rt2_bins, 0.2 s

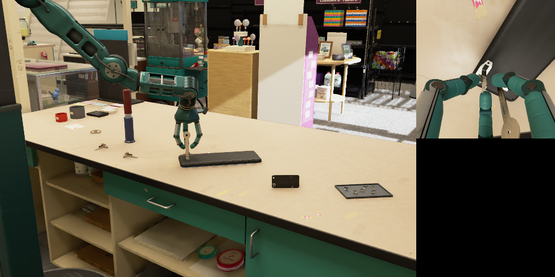R 482 -284 63, 0 0 -100, -67 -74 0, 21, tips 0 -19 153, 16 9 152, -17 10 153. Base. Camera -691 -1284 543, 76 58 -28, 61 -79 -1

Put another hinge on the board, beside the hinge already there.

0 128 128 135 128 128 128 218 128 128 128 128 128 128 128 128 128 128 128 128
